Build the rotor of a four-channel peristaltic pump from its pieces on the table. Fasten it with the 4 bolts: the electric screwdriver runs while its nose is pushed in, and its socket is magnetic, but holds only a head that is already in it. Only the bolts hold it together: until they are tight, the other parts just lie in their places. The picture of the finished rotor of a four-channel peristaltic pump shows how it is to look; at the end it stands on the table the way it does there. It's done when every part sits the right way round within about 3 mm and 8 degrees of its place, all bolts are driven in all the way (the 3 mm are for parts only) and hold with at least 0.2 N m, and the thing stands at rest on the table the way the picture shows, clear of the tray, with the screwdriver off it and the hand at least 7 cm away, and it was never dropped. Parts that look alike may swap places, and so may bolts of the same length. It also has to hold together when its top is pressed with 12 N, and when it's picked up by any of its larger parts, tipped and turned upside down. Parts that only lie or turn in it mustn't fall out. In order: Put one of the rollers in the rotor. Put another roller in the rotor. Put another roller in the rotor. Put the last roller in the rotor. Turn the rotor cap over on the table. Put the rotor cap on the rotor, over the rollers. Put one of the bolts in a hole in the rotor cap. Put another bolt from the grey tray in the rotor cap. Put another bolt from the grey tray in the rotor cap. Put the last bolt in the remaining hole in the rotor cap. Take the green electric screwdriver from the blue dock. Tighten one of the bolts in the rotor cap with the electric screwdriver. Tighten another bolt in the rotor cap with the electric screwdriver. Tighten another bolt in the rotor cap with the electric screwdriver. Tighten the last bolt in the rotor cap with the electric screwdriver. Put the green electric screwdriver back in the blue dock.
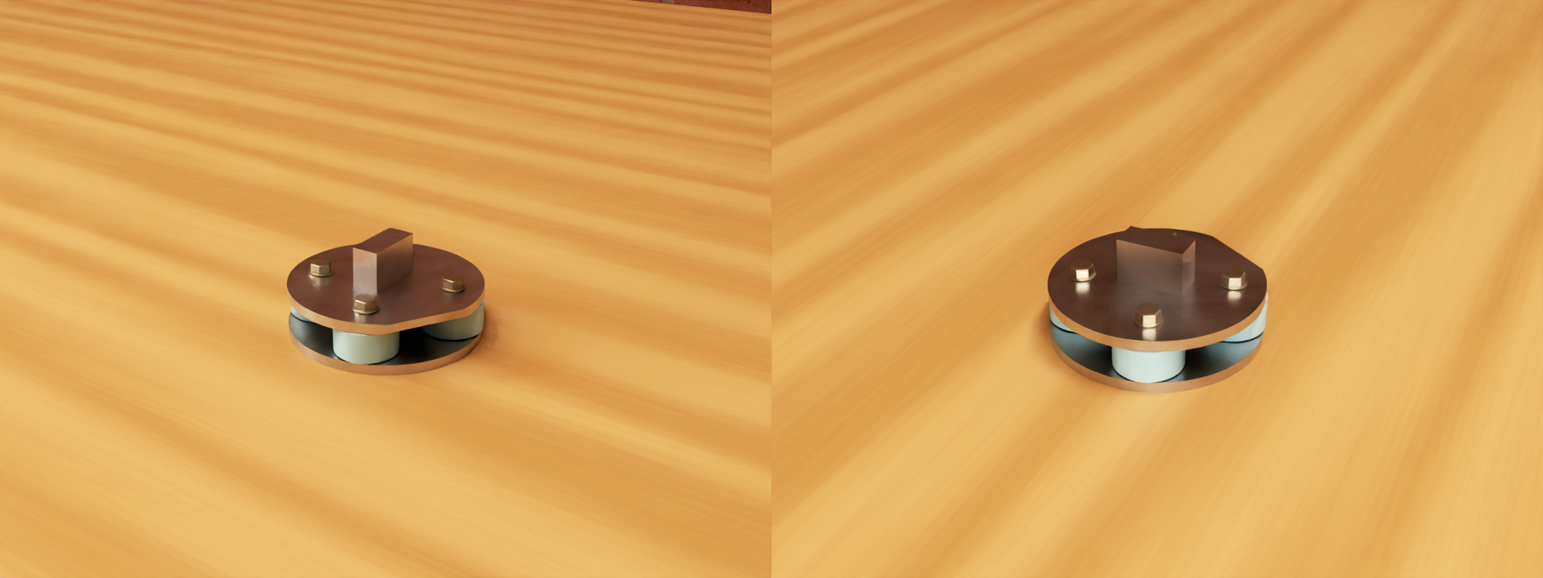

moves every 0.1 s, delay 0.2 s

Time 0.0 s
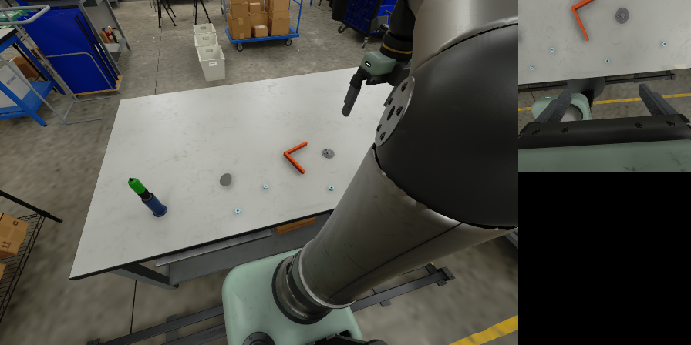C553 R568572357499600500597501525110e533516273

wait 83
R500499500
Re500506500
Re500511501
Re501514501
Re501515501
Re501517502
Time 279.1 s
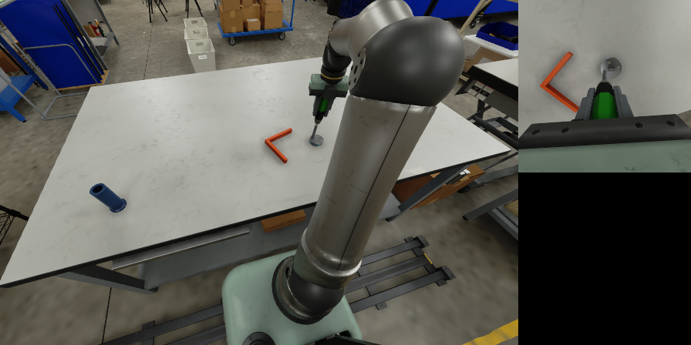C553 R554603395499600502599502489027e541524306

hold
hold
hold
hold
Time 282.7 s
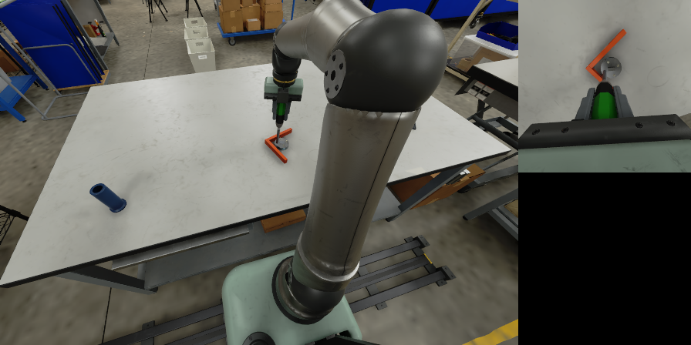C553 R519603389498600501599502489027e532521300

hold
hold
hold
R499499500
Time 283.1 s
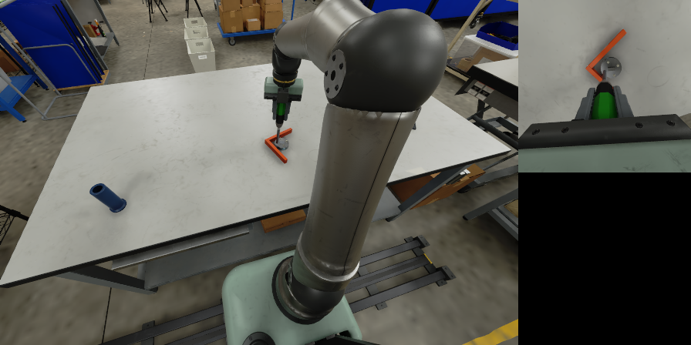C553 R519603389498600501599502489027e532521300

R496499500
R493499501
R493499501
R495499500
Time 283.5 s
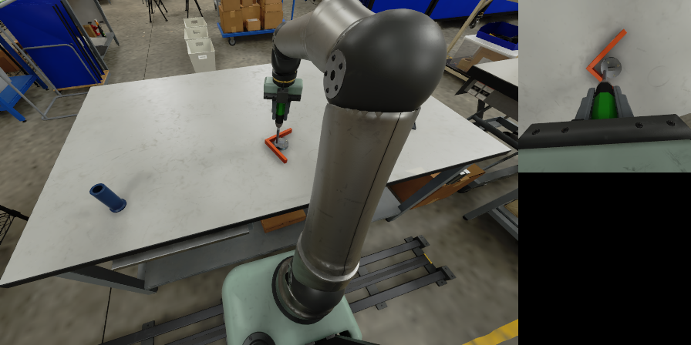C553 R518603389498600501599502489027e531521301

R497500500
R498502500
hold
hold
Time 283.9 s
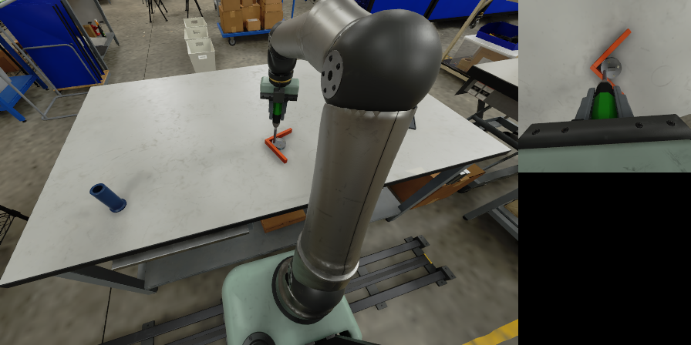C553 R516603390498600501599502489027e531521301

hold
hold
hold
hold
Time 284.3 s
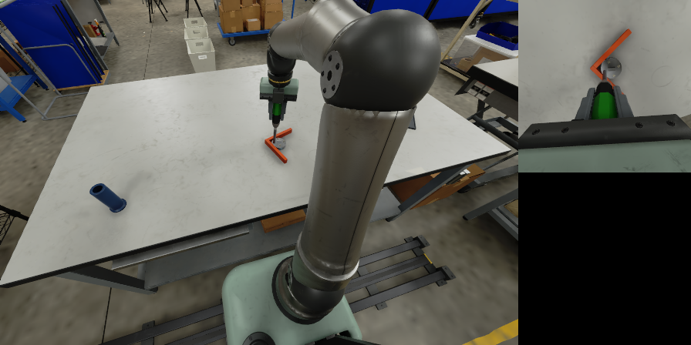C553 R516603390499600501599501489027e531521301

hold
hold
hold
hold
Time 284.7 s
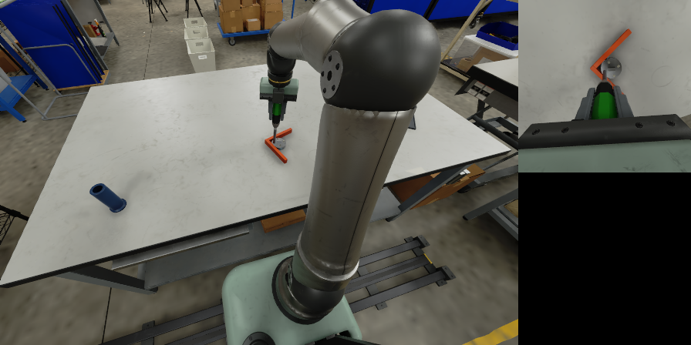C553 R516603390499600501599501489027e531521301

hold
hold
hold
hold
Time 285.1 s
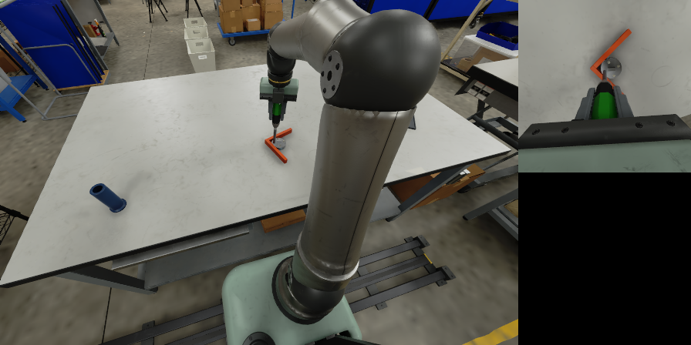C553 R516603390499600501599501489027e531521301

hold
hold
hold
hold
